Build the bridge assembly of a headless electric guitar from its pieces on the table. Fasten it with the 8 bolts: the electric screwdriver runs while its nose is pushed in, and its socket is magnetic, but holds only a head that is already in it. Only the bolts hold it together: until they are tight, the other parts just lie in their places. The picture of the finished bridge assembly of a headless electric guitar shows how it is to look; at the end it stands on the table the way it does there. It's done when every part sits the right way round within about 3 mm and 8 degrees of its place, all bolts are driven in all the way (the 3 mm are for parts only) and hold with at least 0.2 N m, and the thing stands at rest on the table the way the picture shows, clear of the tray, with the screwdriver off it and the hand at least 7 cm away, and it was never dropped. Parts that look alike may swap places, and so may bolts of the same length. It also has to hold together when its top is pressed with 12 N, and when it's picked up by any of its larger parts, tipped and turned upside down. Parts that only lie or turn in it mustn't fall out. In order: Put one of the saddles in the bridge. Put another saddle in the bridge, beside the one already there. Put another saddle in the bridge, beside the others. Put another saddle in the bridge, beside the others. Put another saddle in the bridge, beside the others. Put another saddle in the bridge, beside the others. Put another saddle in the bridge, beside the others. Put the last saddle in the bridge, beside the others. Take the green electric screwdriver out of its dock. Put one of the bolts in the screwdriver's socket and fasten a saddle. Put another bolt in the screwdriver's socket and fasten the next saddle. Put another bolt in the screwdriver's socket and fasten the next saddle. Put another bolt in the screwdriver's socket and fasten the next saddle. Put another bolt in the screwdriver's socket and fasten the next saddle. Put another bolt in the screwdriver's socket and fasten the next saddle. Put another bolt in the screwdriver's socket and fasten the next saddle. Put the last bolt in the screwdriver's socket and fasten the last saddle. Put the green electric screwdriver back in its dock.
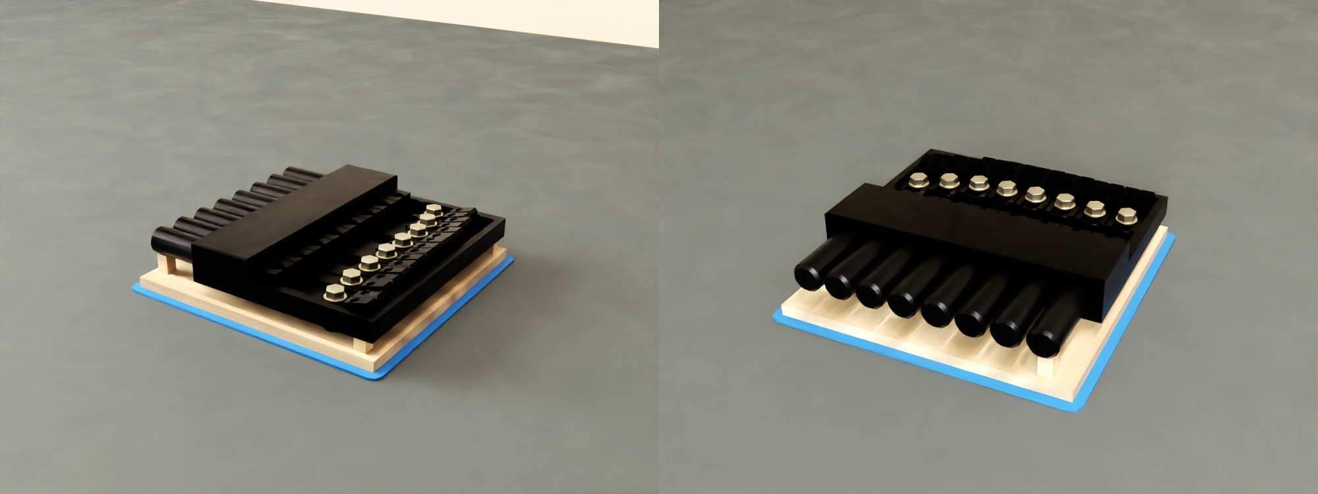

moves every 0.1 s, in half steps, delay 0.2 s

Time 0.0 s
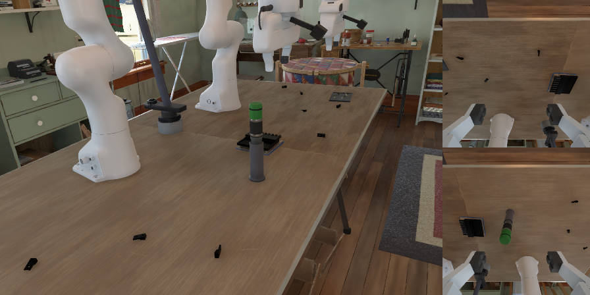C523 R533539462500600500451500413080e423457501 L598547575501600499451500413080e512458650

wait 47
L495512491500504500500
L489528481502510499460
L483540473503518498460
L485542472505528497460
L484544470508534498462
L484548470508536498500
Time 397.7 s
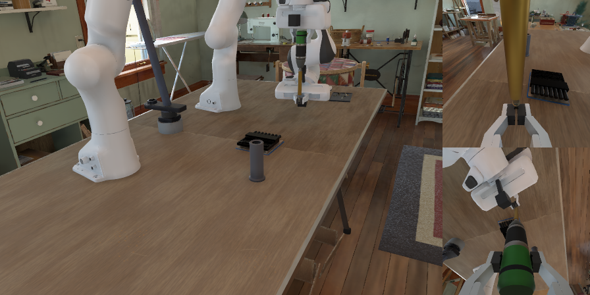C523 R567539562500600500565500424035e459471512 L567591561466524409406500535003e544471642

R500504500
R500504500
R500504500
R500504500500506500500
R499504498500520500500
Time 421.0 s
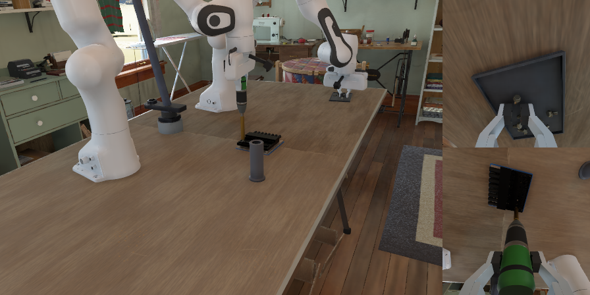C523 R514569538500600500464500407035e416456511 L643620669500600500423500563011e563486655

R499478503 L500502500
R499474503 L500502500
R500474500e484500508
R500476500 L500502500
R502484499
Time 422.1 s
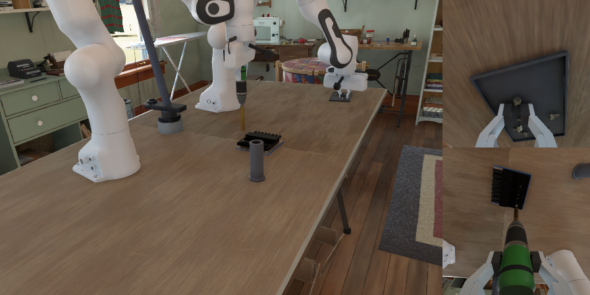C523 R514561538500600500464500407035e411456512 L643620669500600500423500563011e563486655

hold
hold
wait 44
L500496500
L499480498
L493458492498498501500
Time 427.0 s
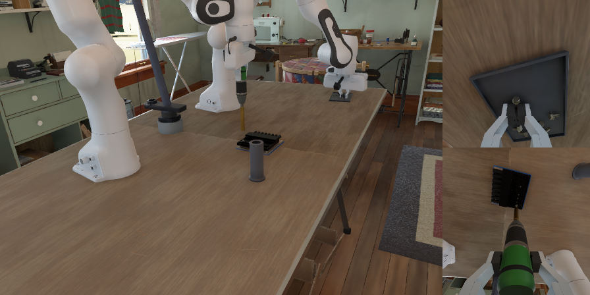C523 R514561538500600500464500407035e411456512 L643620669500600500423500563003e563486655

L477440481494498501500e458456497
L460434468489496504500
L445440451483494506500
L436450436476494510500
L432462429471492513500
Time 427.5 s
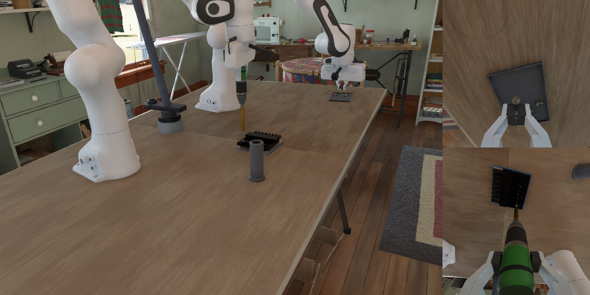C523 R514561538500600500464500407035e411456512 L635606663499600492421504561003e552475656

L432468429466490513500
L429476429464490515500
R500494500 L428480427464490517500
R503476501 L428482427464490517500
R508456505 L428484427464490517500
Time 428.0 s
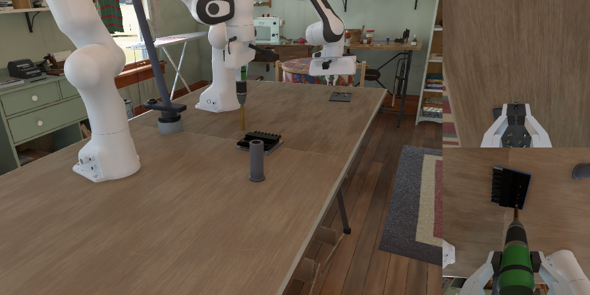C523 R514561538500600500464500407035e411456512 L617598644489593464415510551003e540466658

R522438517 L426488423464492517500
R536432529 L425492422465492519500
R548430541 L427492422465492519500
R556434550 L429490421465492519500
R564440555 L433492419465494519500
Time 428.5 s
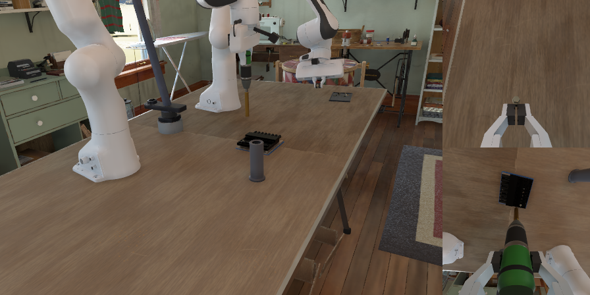C523 R521546544500600500464500407035e412456512 L597595624481574436409511540003e533463658

R568448559 L433492417465494519500
R573456563 L431494418464494522500
R575460567 L434494421464494522500
R574466565 L437494423466496521500
R572470564 L447494427469496519500
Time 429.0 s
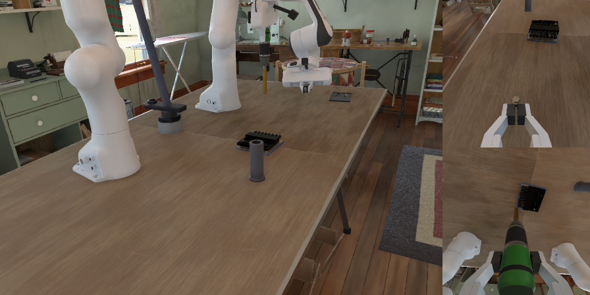C523 R540533560500600500464500407035e432459513 L579593602475547416405506532003e535464655

R572476561 L455496434474498516500
R573482563 L464496445481498511500
R573496563 L476498456486500508500
R568510559 L487500471491500505500
R551532542 L495500484
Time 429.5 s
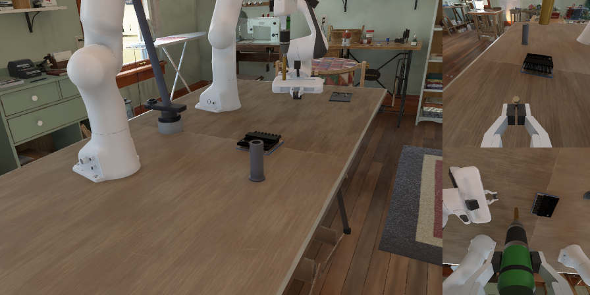C523 R559527577500600500464500407035e456470517 L568592586472526408404500529003e540467652

R532544525
R513544511 L500500500
R502536503
R500518500
hold
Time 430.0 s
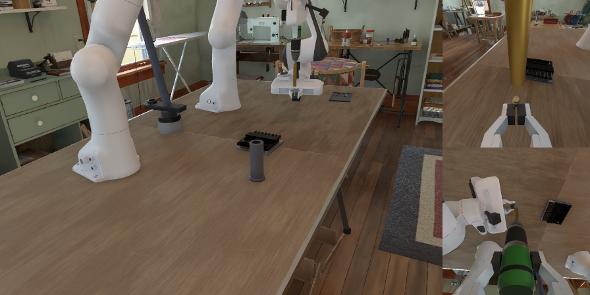C523 R567538583500600500464500407035e465478520 L567592584472524407404500529003e541468651

hold
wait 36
R499500503
R500502504
R500506504
R501508502
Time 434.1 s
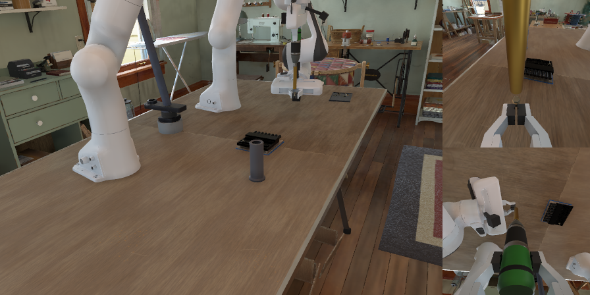C523 R567539584500600500464500407035e465478520 L567592584472524407404500529003e541468651

R500510500
R500508500
R500504500
R500502500
R500504500
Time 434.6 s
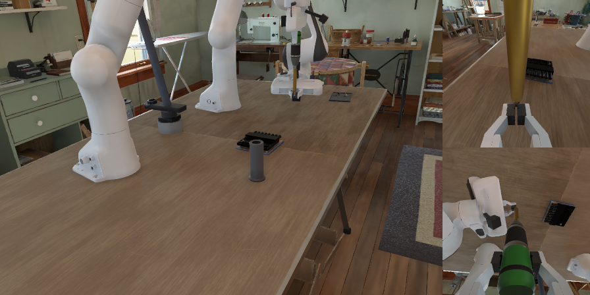C523 R567541584500600500464500407035e465478520 L567592584472524407404500529003e541468651

R500506500500496500500
R500502500500484500500
R500502500498470501500 L500498500
R500502500500464500500
R499500498500464500500
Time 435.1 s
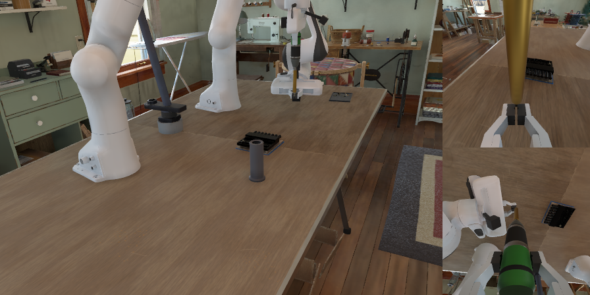C523 R567542584500600500472500404035e466478520 L567592584472524407404500529003e541468651

R500500500498464501500
R500500500498462501500
R500500500500464500500
R499496498500464500500
R498498501497464499500
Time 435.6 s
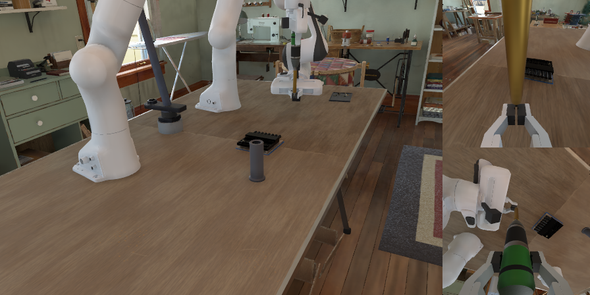C523 R567543584500600501507501400035e466479519 L567592584472524407404500529003e541468651

R500498500500464500500
R500498500500464500500
R500496500498464501500
R498496501497464499500
R500498500500464500500
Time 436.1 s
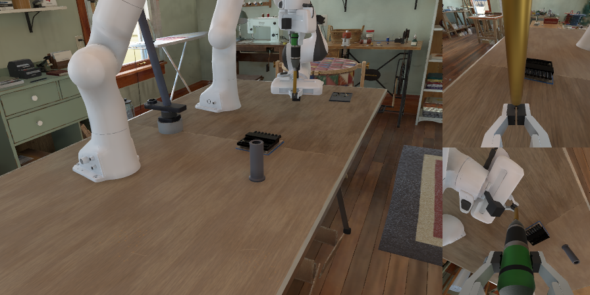C523 R567543584500600501541501409035e467479518 L567592584472524407404500529002e541468651

R502498499500464500500
R500498500500468500500
hold
R500498500500502500500
R500500500498510501500
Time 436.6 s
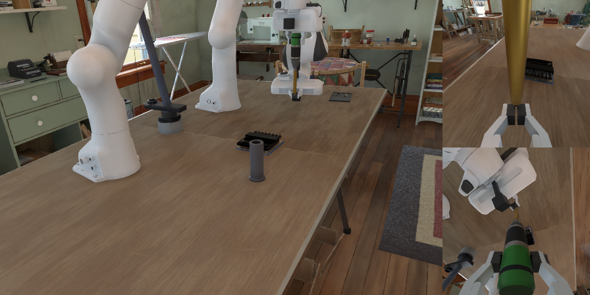C523 R567543584500600501567500426035e467479517 L567592584472524407404500529003e541468651

R500500500500508500500
R500500500500502500500
R500498500500496500500
hold
hold
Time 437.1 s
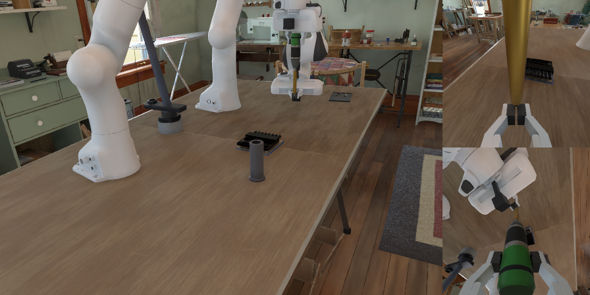C523 R567543584500600501564501423035e468479517 L567592584472524407404500529003e541468651

R500500500
hold
Re488494519
hold
hold
hold
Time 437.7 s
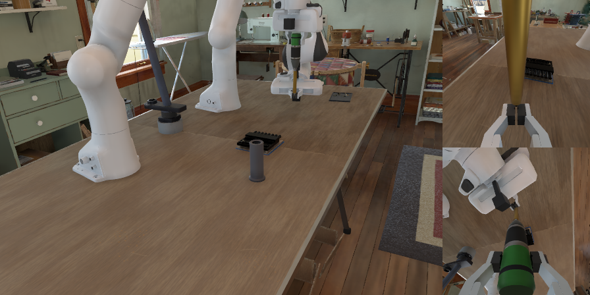C523 R567543584500600501565501424035e466479519 L567592584472524407404500529003e541468651

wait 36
L500500500500500500515
L500500500500500500508
hold
hold
L502500503
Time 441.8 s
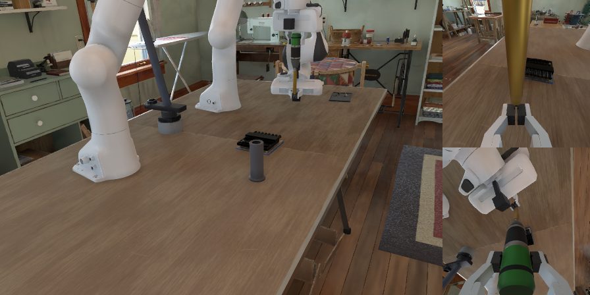C523 R567543584500600501565500424035e466479520 L567592584472524407404500529012e541468651

L505498520
R498496497 L512496539501500502500
R483494484 L520490556508498505500
R466494467 L527484563512496509500
R446492449 L533480562520494514500
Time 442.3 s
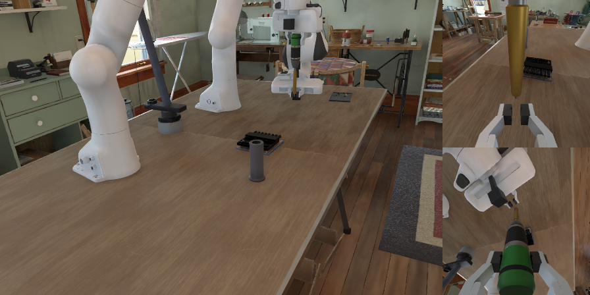C523 R566543584500600501565500424035e465477519 L569591590472525407404498529011e540467654

R433494435 L538480559528492518500
R425496431 L541476560530492519500
R420502429 L543474563530490519500
R419506428 L545474564530488519500
R421510427 L545478564530486519500
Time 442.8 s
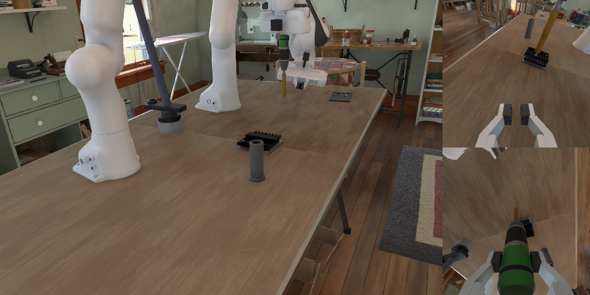C523 R550543568501600501565500424035e444463513 L578586607474540412404479519011e529461658

R422512425 L545482564532484518500
R427516425 L543484563531484516500
R428526427 L545484564531484516500
R429540433 L547486563531482516500
R443550444 L549490562530482515500
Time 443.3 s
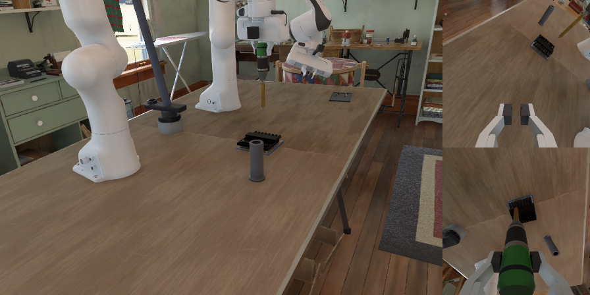C523 R529547549501600501565500424035e419457513 L590580624477559423409460496011e523459661

R457556456 L549494562530480515500
R472558470 L548500564529480513500
R486552485 L548502567531478512500
R497542495 L546506568530476510500
R500528500 L548508567528476508500
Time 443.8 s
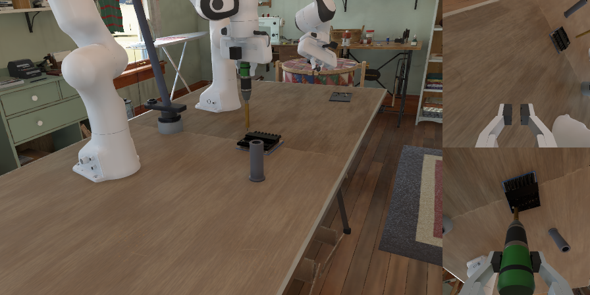C523 R517561536500600501565500424035e414457513 L603578642481575437418452468011e524460663

R500514500 L547514565527476510500
L547518563527476510500
L549522562528474508500
L550524559529474506500
L549528554528474504500
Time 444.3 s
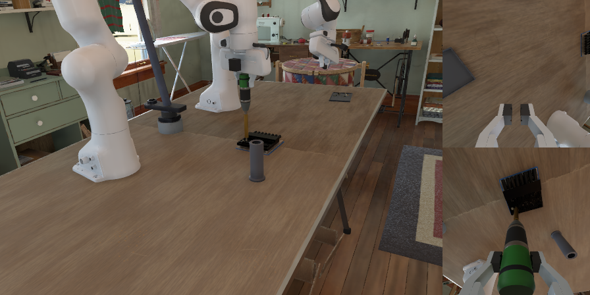C523 R517567536500600501565500424035e417457513 L615581659486588454434457439011e531462665

L545534552525472503500
L544540553525472503500
L545542552526472501500
L544550550527472498500
L541556545527470498500
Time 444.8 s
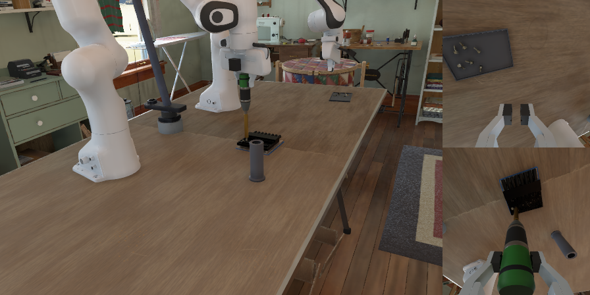C523 R517567536500600501565500424035e417457513 L628590674491596473455472415011e543468665

L536560541524470497500
L532562537523472495500
L524568532520476495500
L520572521516480495500
L512566512510488497500
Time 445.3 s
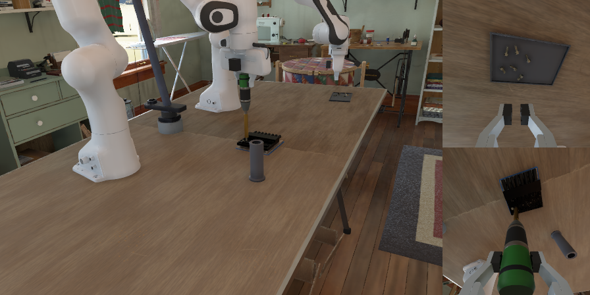C523 R517567536500600501565500424035e417457513 L638605686497600493480493402011e556478663

L504552500506496499500
L501528497
hold
hold
hold
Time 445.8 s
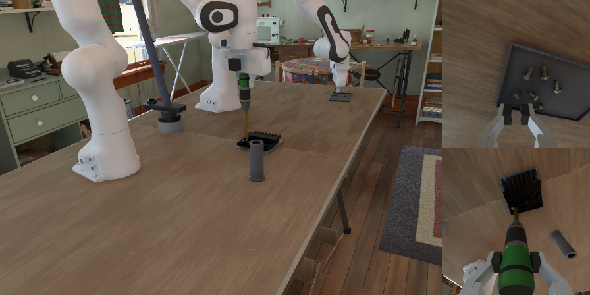C523 R517567536500600501565500424035e417457513 L640617688499600500488500401011e562485661

hold
hold
hold
hold
hold
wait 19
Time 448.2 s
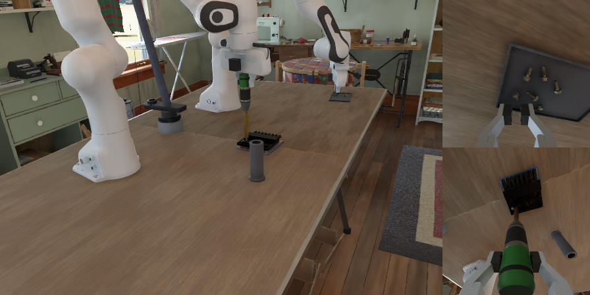C523 R517567536500600501565500424035e417457513 L640617688499600500487500401011e562485661

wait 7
R501498502
R499502503
R499504503
R499504503
R500502500
R500502500
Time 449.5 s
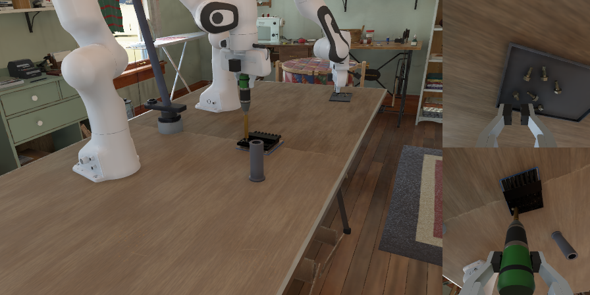C523 R517568537500600501565500424035e417457513 L640617688499600500487500401011e562485661

R500502500
R500502500
hold
hold
hold
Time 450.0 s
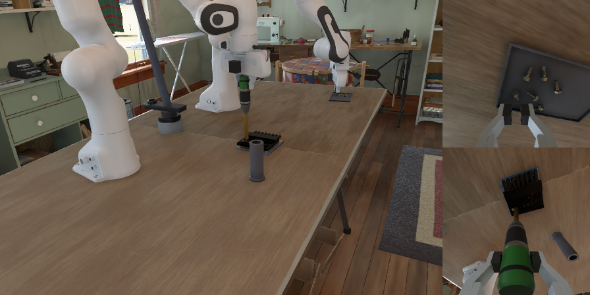C523 R517569537500600501565500424035e418457513 L640617688499600500487500401011e562485661

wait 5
R500500500
R500502500
R500502500
R502502499
R502504499
hold
hold
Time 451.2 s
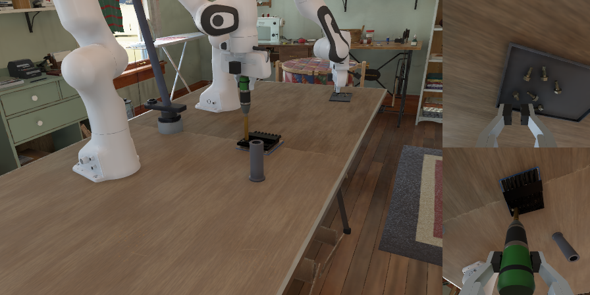C523 R517570537500600501565500424035e419457513 L640617688499600500487500401011e562485661

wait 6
R500500500
R500504500
R500506500
R500508500
R500508500
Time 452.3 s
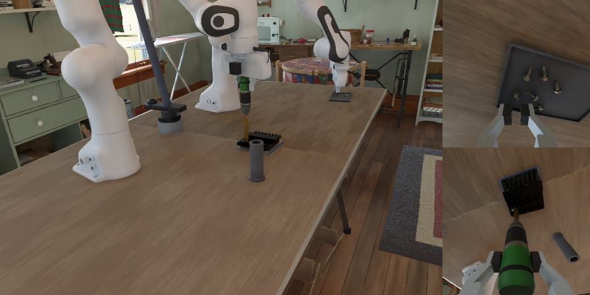C523 R517570537500600501565501424035e419457513 L640617688499600500487500401011e562485661

R500508500
hold
hold
hold
R498508501
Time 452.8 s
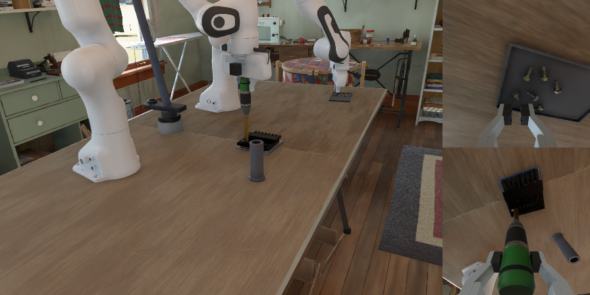C523 R517570537500600500565501424035e420457513 L640617688499600500487500401011e562485661

hold
hold
R499506498
hold
hold
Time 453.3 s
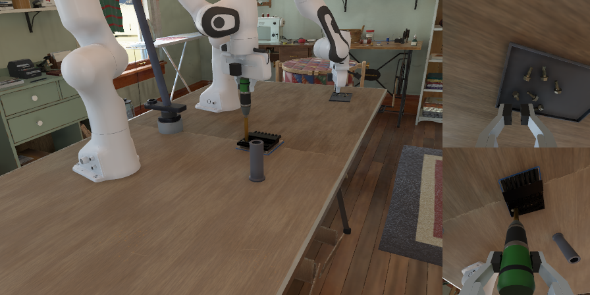C523 R517571537500600500565500424035e420457513 L640617688499600500487500401011e562485661

R500508500
hold
hold
hold
hold
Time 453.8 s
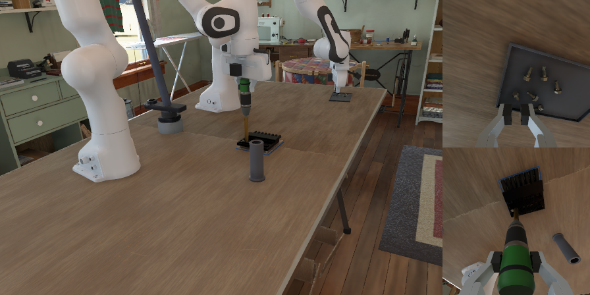C523 R517571537500600500565501424035e420457512 L640617688499600500487500401011e562485661

hold
R498508501
hold
hold
hold
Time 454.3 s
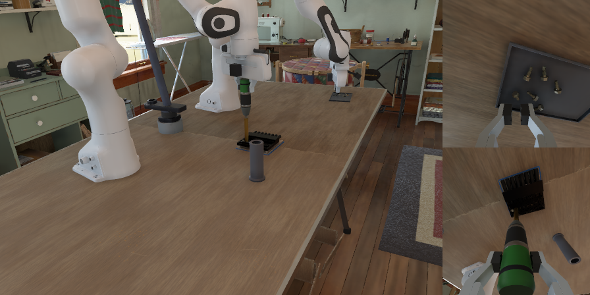C523 R517571537500600500565500424035e420457512 L640617688499600500487500401011e562485661

hold
hold
R499508498
hold
hold
